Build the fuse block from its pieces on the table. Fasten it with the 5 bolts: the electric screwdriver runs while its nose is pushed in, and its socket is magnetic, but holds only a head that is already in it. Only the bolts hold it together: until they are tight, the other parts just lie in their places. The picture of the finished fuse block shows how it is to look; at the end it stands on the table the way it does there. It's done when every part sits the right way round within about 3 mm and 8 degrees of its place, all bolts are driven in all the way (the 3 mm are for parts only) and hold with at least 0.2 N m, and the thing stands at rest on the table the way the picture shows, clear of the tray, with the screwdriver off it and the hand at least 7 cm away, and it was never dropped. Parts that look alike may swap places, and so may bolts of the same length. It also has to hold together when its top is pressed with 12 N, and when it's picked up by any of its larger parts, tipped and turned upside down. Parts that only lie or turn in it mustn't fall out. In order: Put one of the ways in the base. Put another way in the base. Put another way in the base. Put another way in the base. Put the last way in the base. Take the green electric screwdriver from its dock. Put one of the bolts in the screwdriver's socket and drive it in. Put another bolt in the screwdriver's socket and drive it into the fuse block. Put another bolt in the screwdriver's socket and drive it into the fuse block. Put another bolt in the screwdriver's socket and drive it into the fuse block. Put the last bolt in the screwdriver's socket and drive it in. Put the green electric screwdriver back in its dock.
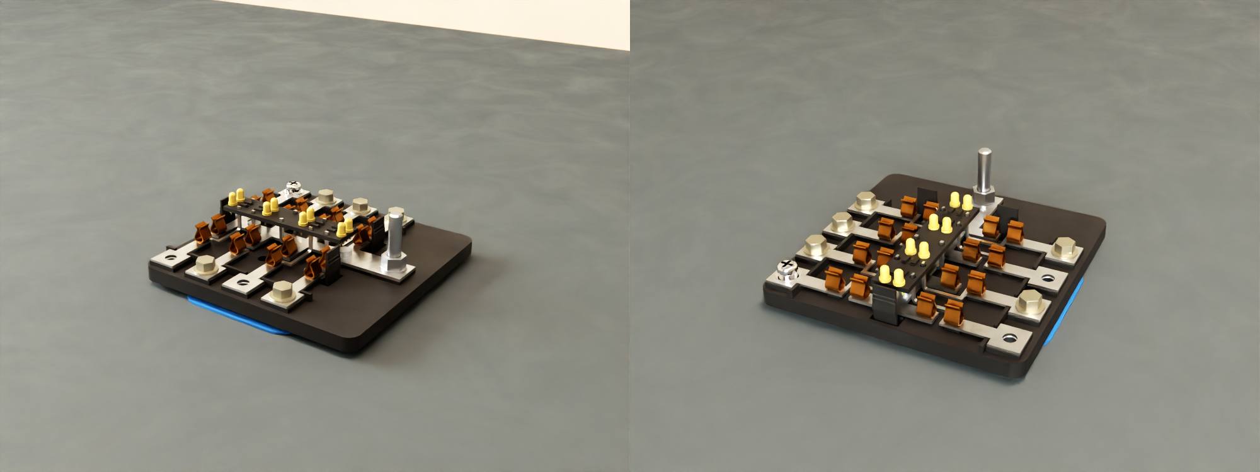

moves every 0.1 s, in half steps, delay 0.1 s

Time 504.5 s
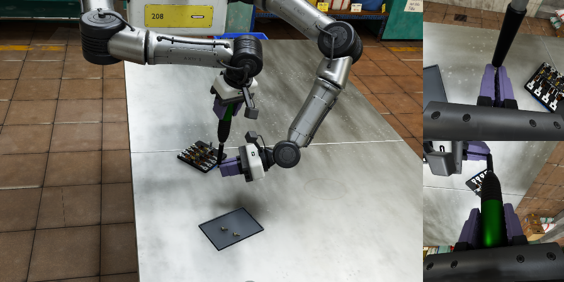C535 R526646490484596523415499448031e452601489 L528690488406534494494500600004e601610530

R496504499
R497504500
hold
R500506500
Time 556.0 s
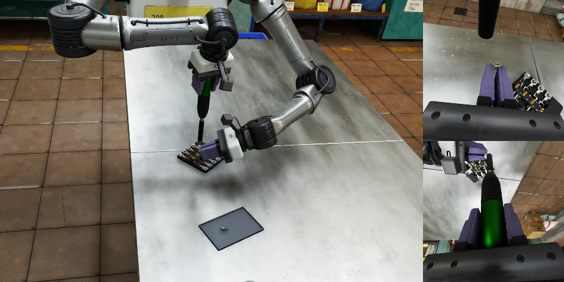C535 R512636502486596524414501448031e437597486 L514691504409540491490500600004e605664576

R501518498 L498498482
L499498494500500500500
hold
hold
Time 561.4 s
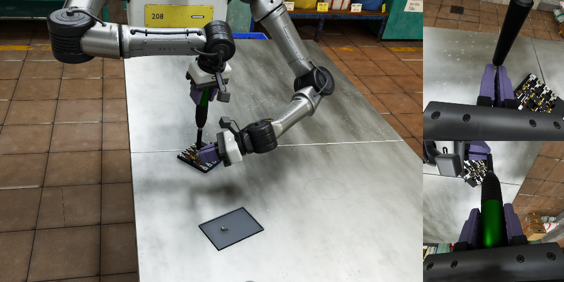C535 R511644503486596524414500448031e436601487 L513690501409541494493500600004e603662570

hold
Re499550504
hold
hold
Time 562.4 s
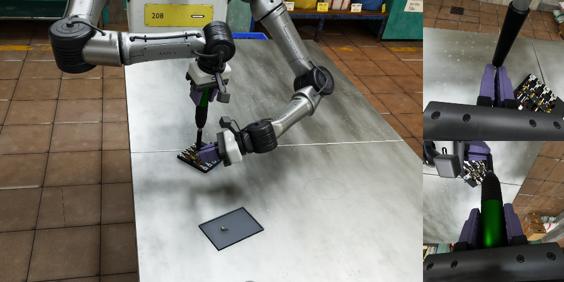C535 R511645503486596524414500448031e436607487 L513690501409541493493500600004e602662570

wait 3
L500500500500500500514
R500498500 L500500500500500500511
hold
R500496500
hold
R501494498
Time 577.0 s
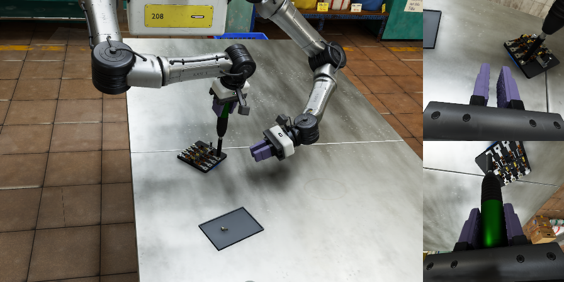C535 R527669529487596523414500448031e456622494 L553697516413536466463500593015e619654605

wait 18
R500502500
R500508500
R500512500
R500510500
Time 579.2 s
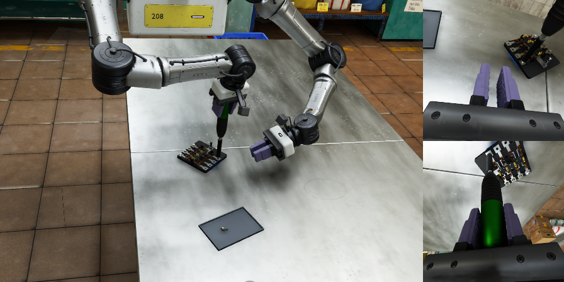C535 R527670529487596523414500448031e456623494 L553696516413536466463500593015e619654605

R500512497
hold
hold
R500506500
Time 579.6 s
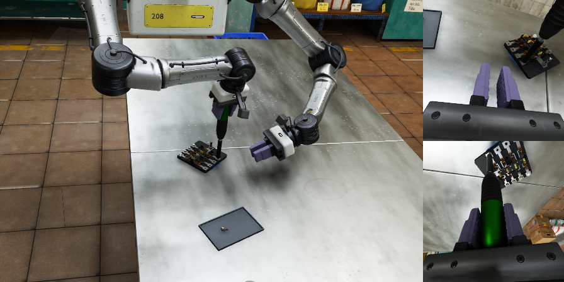C535 R527671529487596523415501448031e456624494 L553697516413536466463500593015e619654605

hold
R500508500
hold
hold
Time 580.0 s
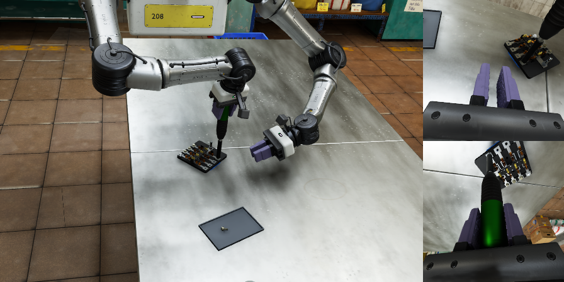C535 R527671529486596523415500448031e456624494 L553697516413536466463500593015e619654605

R498508499
hold
hold
hold
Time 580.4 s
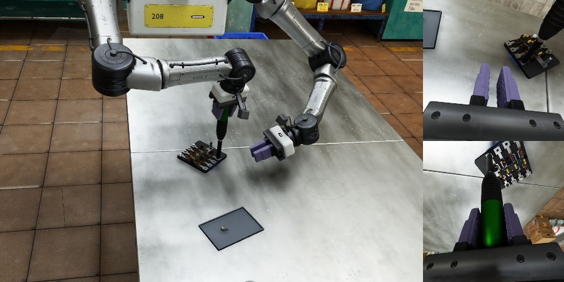C535 R527671529487596523415501448031e456624494 L553697516413536466463500593015e619654605

hold
hold
Re495544514
R500508500 L497500500500498500485
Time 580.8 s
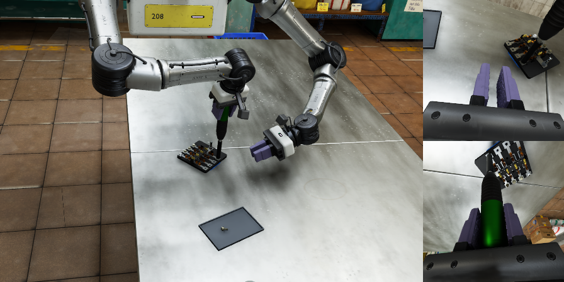C535 R527671529487596523415501448031e456624494 L553697516413536466463500593015e619654605

L493500507500496500500
L485500514500492500500
L475502522500486500500
R499508502 L465502532500478500500
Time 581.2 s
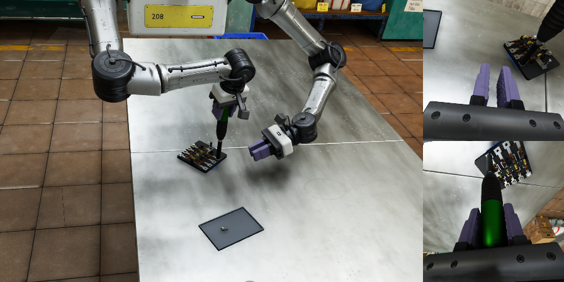C535 R527672529486596523415501448031e455629496 L551696517415536462459500591011e619654608

L459502537500472500500
L458502539500466500500
R498508499 L460500536500462500500
L472498526500470500500
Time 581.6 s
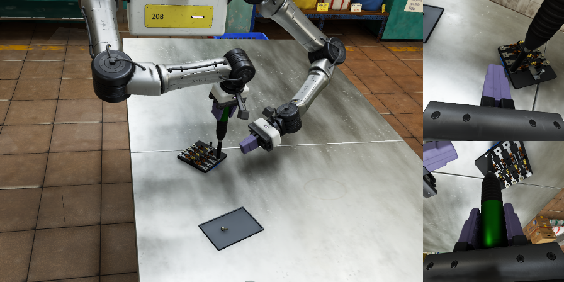C535 R527672529487596523415500448031e455629496 L543697525425536445441500581000e621651613

L488496514
R500508500 L498498503500496500500
hold
hold
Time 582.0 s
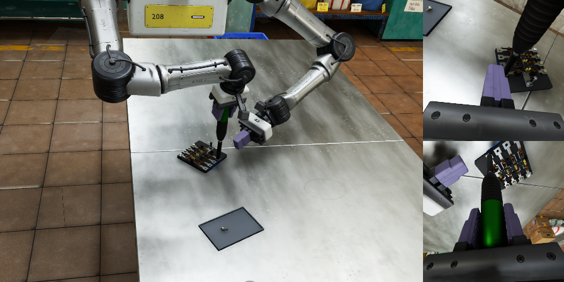C535 R527672529486596523415501448031e455630496 L541697527430536438433500575000e625646608

hold
Le493508510
hold
R497510500
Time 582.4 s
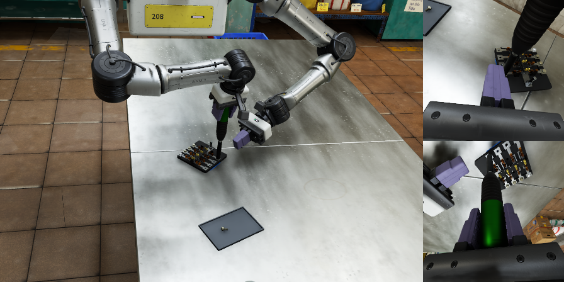C535 R527672529486596523415500448031e455629496 L540697527430536438433500575000e625646609

hold
hold
hold
hold
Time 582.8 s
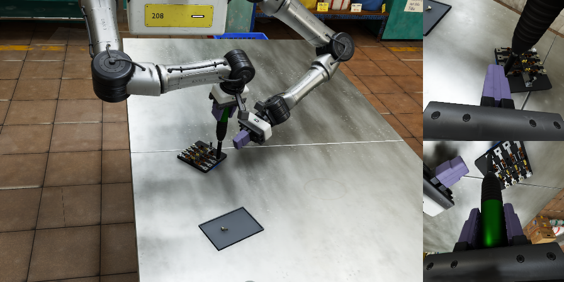C535 R527672529487596523415501448031e455629496 L540697527430536438433500575000e624646609

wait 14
R500506500
R499500502
R499492502
R499488502
R500486500
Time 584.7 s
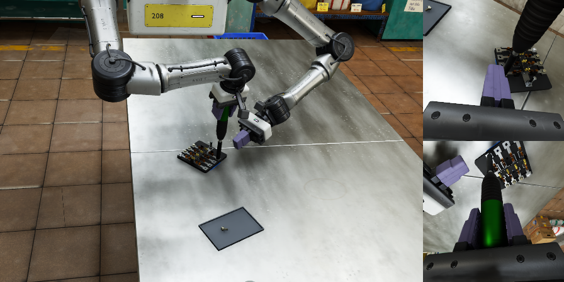C535 R527671529487596523415500448031e455629496 L540697527430536438433500575000e625646609

R500482500
R501484498
hold
hold
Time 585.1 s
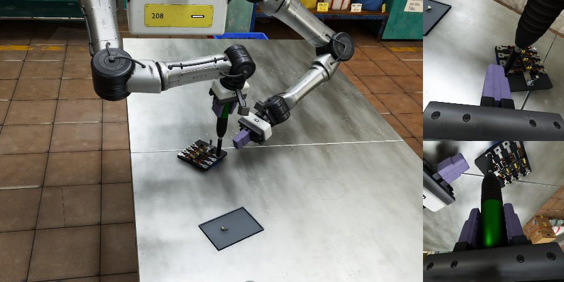C535 R527669529487596523414501448031e455628495 L540697528430536438433500575000e625646609

hold
hold
Re499514504
Le500502500
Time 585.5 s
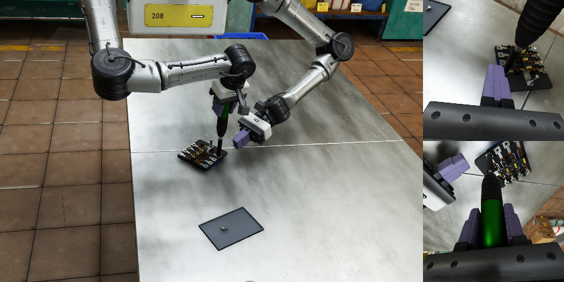C535 R527669529487597523414500448031e455629496 L540697528430536438433500575000e625645608

R500498500
hold
hold
hold
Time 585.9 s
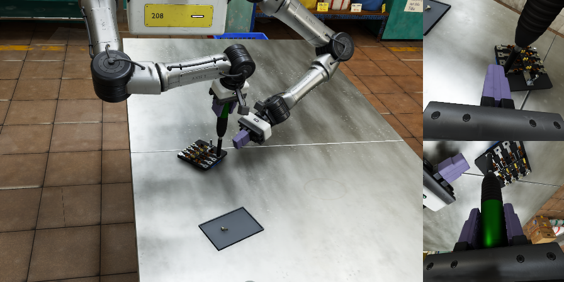C535 R527669529487596523414501448031e455630496 L540697528430536438434500575000e624646609

hold
hold
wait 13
R501502498
R501508498502500501500
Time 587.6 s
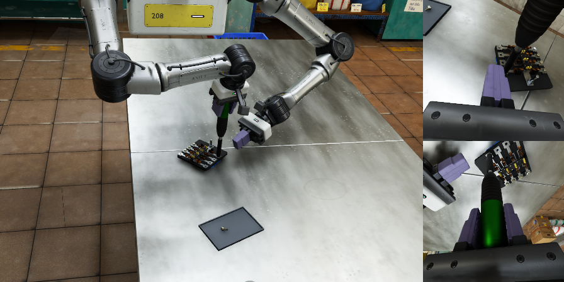C535 R527669529487596523414501448031e455630496 L540697528430536438433500575000e624646609

R501510498
R500510500
R500508500
R498504499
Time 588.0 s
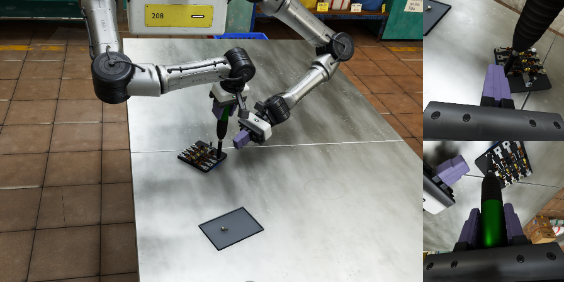C535 R527671529487596523415501448031e455631496 L540697528430536438433500575000e624646609

R494500498501500498500
R491500496501500496500
R491498491505500496500
R496498485510500500500
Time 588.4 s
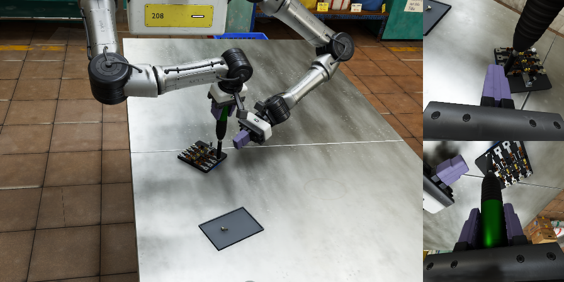C535 R526671528490596525415505448031e452632496 L540697528430536438433500575000e624646609

R504498488508500506500
R512498494502500511500
R516496502498500513500
R514496508494500513500
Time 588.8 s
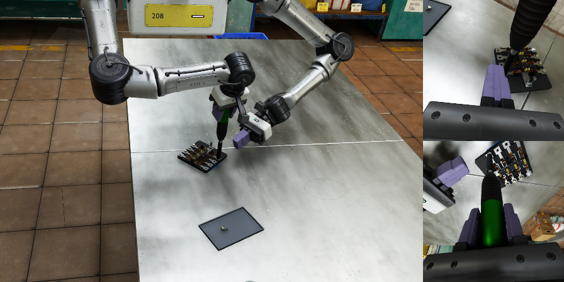C535 R528671527485595529414502448031e456631497 L540697528430536438433500575000e624646609

R509496511491500509500
R504496515489500505500
R498496516487500501500
R492496514488498496500
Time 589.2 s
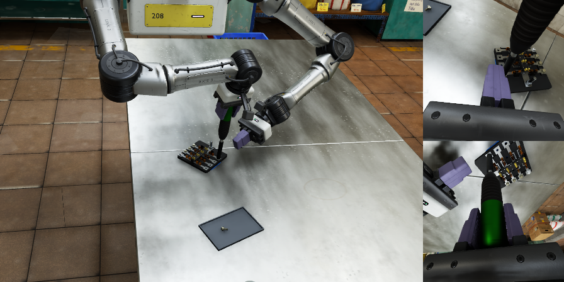C535 R530671530482596521414495448031e460630498 L540697528430536438433500575000e624646609

R487496508493500493500
R483496503497500490500
R482496497501500491500
R484496491506500492500
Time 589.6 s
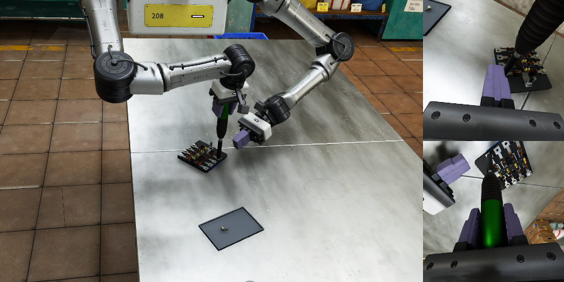C535 R527671531488598518414499448031e456630497 L540697528430536438434500575000e624646609

R489496488509500494500
R494496484511500498500
R502496484510500502500
R506496485510500507500
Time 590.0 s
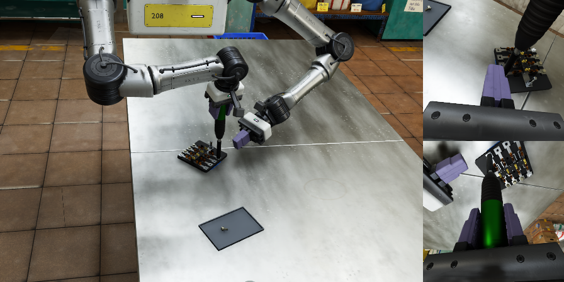C535 R525671528492597525415506448031e451632496 L540697527430536438433500575000e624646609

R512496489508498510500
R515496493504498512500
R516496502498500513500
R514496508494500513500
